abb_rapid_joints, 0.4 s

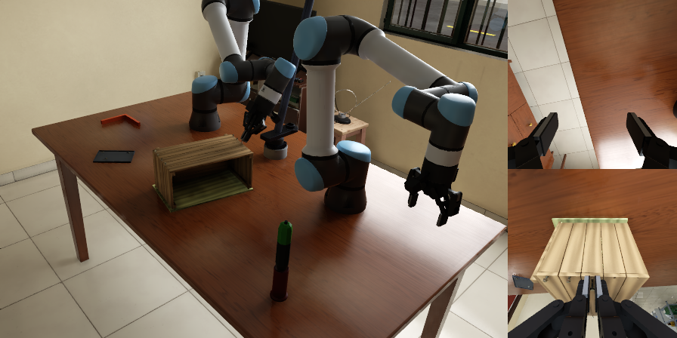R joints 69 10 110 124 120 80, 237 76 949, 49 -13 -86, 22 98 -2, 6. L joints -78 -10 112 102 90 -90, 275 794 1021, -1 -1 -100, -21 -98 1, 84. Camera 1223 1163 1638, -60 -63 -49, -74 67 4
T_ROB_R: MoveAbsJ [69.1,9.7,109.9,123.5,120.4,80.2], vmax, fine, tool0;
T_ROB_R: g_MoveTo 5.9;
T_ROB_L: MoveAbsJ [-78.0,-9.8,111.7,101.8,90.2,-90.1], vmax, fine, tool0;
T_ROB_L: g_MoveTo 83.6;

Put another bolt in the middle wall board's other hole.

T_ROB_R: MoveAbsJ [69.1,10.1,110.3,124.3,120.4,80.2], vmax, fine, tool0;
T_ROB_R: g_MoveTo 0.0;
T_ROB_L: MoveAbsJ [-77.9,-9.9,111.8,102.1,90.4,-89.9], vmax, fine, tool0;
